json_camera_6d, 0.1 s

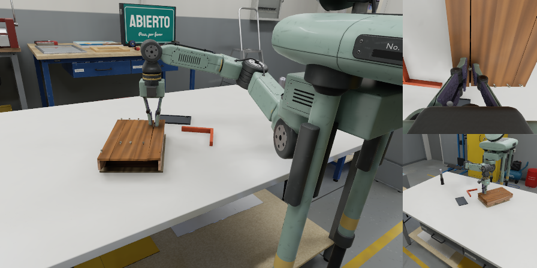R -174 -51 1022, -3 92 40, -100 0 -8, 11. Base. Camera 460, 5 -91 -40
{"arm": {"position": [-0.174, -0.051, 1.022], "rotation": [0.078, 0.398, -0.914, -0.997, 0.003, -0.083], "gripper": 0.011}, "base": [0.000, 0.000, 0.000]}

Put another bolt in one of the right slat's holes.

{"arm": {"position": [-0.174, -0.048, 1.024], "rotation": [0.078, 0.398, -0.914, -0.997, 0.003, -0.083], "gripper": 0.011}, "base": [0.000, 0.000, 0.000]}
